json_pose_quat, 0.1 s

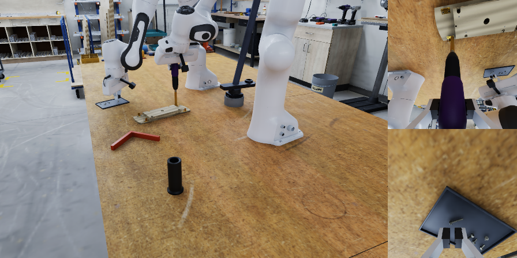R 550 -257 34, 0 -1 -100, 62 79 -1, 6. L 298 -48 210, 4 -46 -89, 100 8 0, 34. Camera 692 1173 509, -33 -84 -44, -93 37 0
{"right": {"position": [0.550, -0.257, 0.034], "rotation": [0.001, 0.327, 0.945, -0.005], "gripper": 0.006}, "left": {"position": [0.298, -0.048, 0.210], "rotation": [0.175, 0.658, 0.714, -0.161], "gripper": 0.034}}

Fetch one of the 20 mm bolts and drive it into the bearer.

{"right": {"position": [0.551, -0.255, 0.035], "rotation": [0.002, 0.192, 0.981, -0.001], "gripper": 0.008}, "left": {"rotation": [0.177, 0.658, 0.714, -0.163], "gripper": 0.000}}
